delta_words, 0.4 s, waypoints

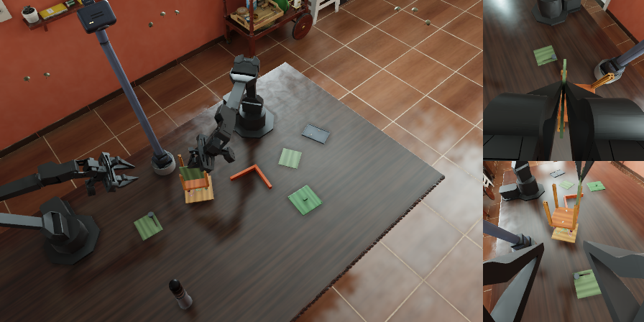R -419 1050 689, 69 64 32, 42 0 -91, 50. L -219 1068 727, -64 76 -10, -16 -1 99, 2. Camera 1317, -3 82 57, 100 3 0

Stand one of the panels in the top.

R up 1 away 1 tipaway 0 open 1 L down 22 tipleft 1 close 2
